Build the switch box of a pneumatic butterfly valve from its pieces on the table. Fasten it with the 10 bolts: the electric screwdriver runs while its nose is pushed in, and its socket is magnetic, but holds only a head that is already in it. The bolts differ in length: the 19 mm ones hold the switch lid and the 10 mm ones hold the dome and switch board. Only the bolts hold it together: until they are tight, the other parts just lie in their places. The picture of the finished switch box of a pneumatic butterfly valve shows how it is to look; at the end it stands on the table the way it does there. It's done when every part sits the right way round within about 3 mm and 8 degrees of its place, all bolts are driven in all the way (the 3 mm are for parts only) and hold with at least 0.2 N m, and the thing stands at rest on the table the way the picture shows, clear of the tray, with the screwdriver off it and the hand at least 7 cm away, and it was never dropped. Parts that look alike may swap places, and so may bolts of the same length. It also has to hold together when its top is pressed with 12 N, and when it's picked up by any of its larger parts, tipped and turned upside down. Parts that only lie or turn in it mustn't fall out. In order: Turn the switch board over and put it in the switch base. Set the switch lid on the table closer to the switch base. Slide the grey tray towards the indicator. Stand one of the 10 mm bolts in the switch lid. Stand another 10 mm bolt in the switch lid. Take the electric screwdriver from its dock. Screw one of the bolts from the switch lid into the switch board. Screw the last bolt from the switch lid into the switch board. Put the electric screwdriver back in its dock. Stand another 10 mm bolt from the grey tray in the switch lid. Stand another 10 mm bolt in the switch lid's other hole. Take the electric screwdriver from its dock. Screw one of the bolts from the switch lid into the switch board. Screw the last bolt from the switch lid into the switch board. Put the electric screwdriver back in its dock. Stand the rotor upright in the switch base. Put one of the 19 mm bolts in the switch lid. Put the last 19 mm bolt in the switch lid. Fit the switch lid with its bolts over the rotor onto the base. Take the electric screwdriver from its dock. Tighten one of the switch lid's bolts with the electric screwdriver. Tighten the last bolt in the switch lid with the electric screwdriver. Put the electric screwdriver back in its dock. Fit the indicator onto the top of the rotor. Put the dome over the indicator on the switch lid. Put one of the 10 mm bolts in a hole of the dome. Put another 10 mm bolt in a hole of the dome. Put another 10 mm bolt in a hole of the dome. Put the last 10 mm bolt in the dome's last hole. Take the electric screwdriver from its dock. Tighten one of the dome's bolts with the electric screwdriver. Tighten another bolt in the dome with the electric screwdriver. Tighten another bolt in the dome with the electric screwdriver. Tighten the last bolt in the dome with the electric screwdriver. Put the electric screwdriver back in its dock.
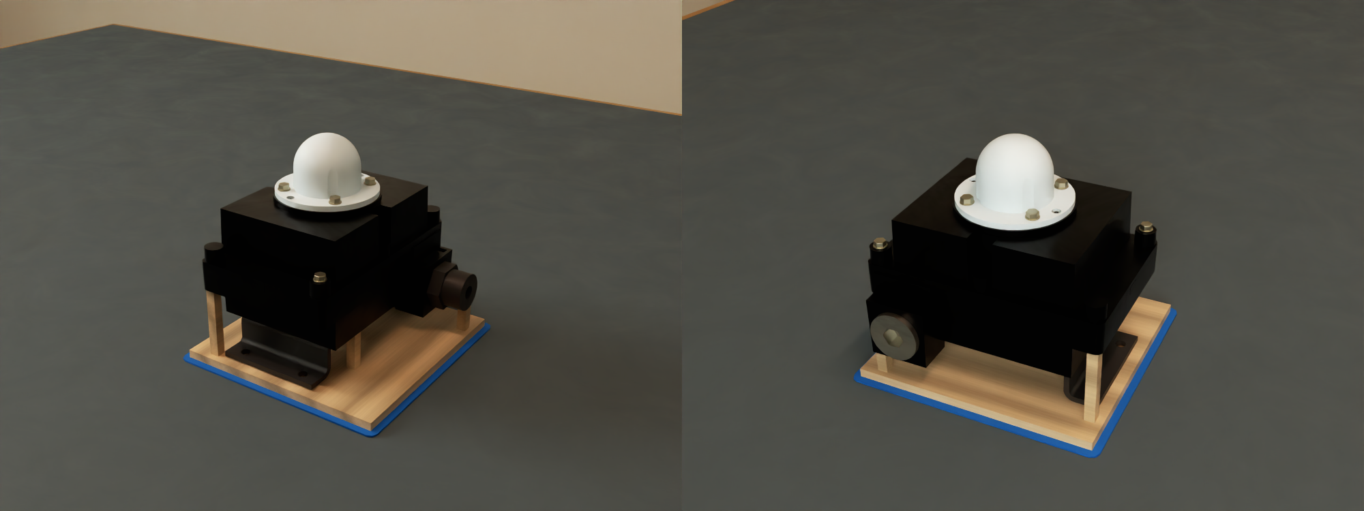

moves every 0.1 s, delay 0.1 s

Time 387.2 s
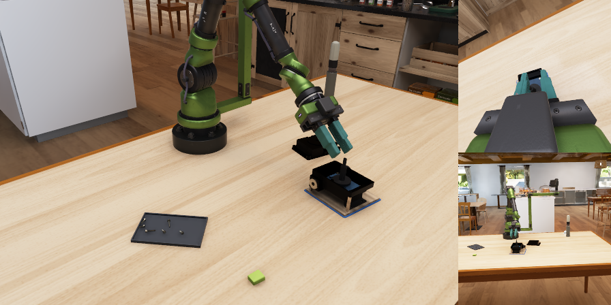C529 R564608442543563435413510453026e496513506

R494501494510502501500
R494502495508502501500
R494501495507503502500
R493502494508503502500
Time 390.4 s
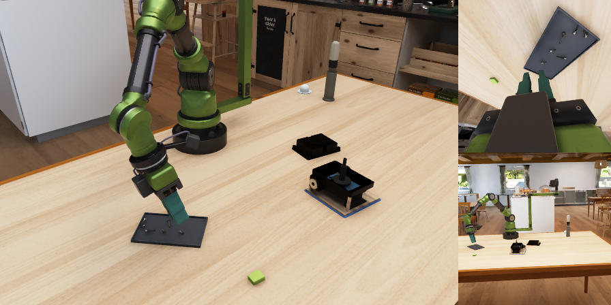C529 R474627407534594502451516586019e465529470

R475512508511510489500e490521483
R477513508512508490500e489523483
R481513508511507492500e491522484
R486512506508505494500e495519487
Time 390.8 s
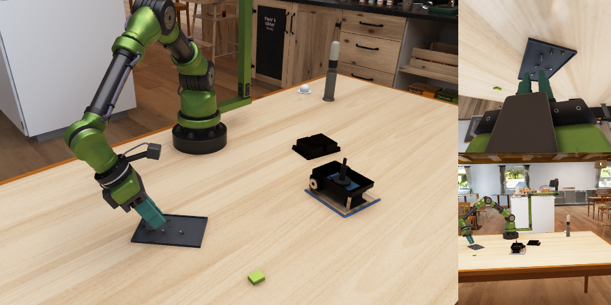C529 R463632410549586512466507594019e460538463

R492510503505503496500
R496507502e502509493
R498504501501500500500
hold
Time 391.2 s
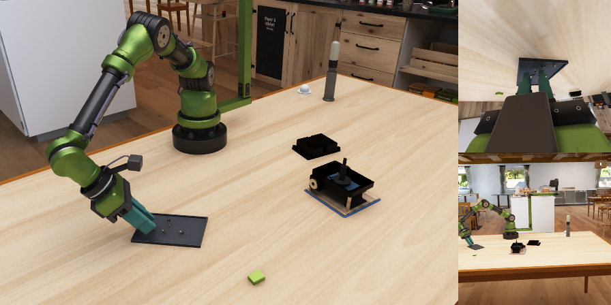C529 R459636412555582516471501596019e459544458

hold
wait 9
R500501500500500500494
Re504502498
R500503500
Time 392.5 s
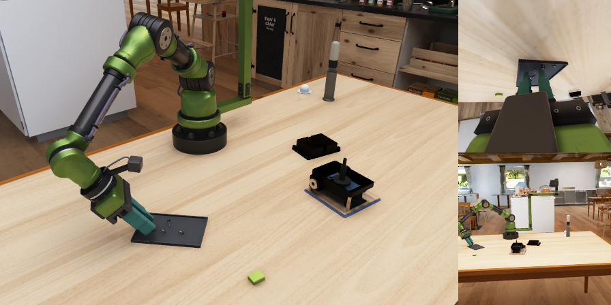C529 R459636412555582517471500596019e459545458

R500504500500500500504e505503496
R500504500
R501503500
R500502500
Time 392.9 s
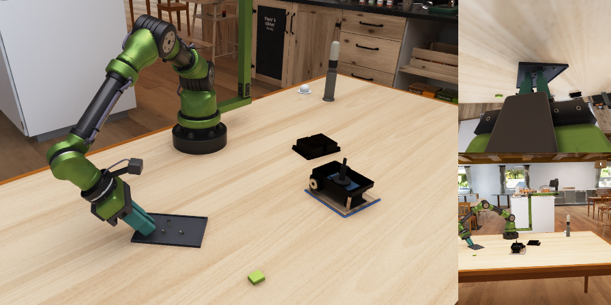C529 R459638412555582517471500596013e461546456

R500501500
R500501500500500500495
hold
hold
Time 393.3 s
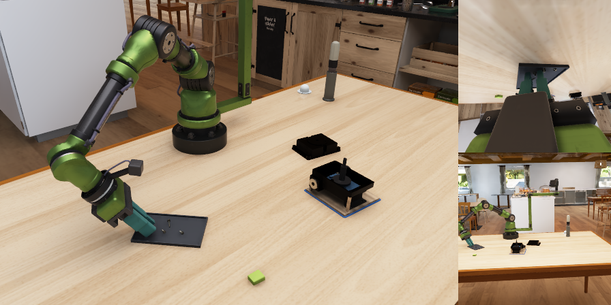C529 R459638412555582517471500596012e461546456

R500501500500500500497
hold
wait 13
R500498500
R501495501
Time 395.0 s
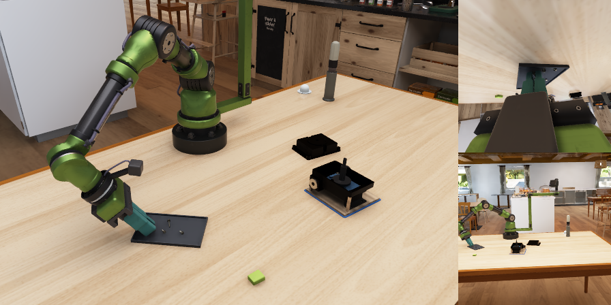C529 R459638412555582517471500596006e461546456

R504488501500500501500
R508482501500500502500
R517478502499500505500
R527477504499501507500
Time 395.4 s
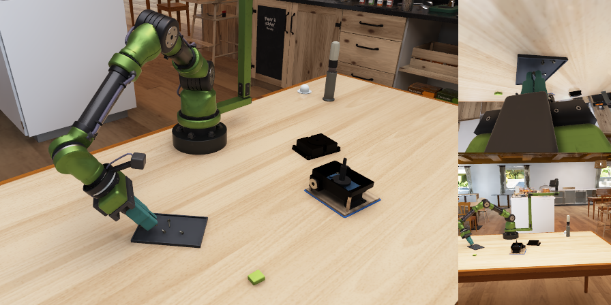C529 R461633413554582517471500596006e463543458

R537477507498501509500
R543478509498500510500
R547480510498500511500
R547483511498501511500
